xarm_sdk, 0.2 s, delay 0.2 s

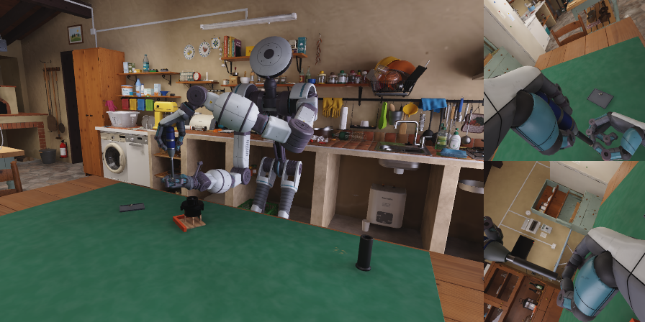R 763 -171 175, 81 56 20, 57 -82 -3, 0, tips 24 50 133, 27 68 135, 9 56 79. L 760 -175 333, 0 -4 -100, -43 90 -4, 26, tips 21 -33 153, 34 -79 154, 9 -81 154. Base. Camera 1669 665 531, -86 -46 -21, -48 88 2
right.set_servo_cartesian([763.0, -171.0, 174.7, -8.2, -78.2, -137.0])
right.set_gripper_position(0)
right.move_thumb(24.4, 49.6, 132.7)
right.move_index(27.5, 67.9, 135.1)
right.move_middle(8.9, 55.6, 78.6)
left.set_servo_cartesian([760.3, -175.0, 333.4, -177.7, -0.8, -154.4])
left.set_gripper_position(189)
left.move_thumb(20.9, -33.5, 153.3)
left.move_index(34.1, -79.5, 154.3)
left.move_middle(8.8, -81.3, 154.2)
base.move(0.0, 0.0, 0.0)

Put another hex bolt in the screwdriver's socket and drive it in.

right.set_servo_cartesian([762.6, -171.0, 175.0, -8.2, -78.2, -137.1])
right.move_thumb(24.6, 53.1, 131.0)
right.move_index(28.5, 62.9, 132.0)
right.move_middle(8.9, 55.6, 78.5)
left.set_servo_cartesian([761.2, -175.0, 331.6, -177.7, -0.8, -154.4])
left.set_gripper_position(84)
left.move_thumb(22.7, -61.9, 144.3)
left.move_index(31.4, -67.5, 150.2)
left.move_middle(8.4, -67.8, 148.9)
base.move(-0.1, 0.0, 0.0)
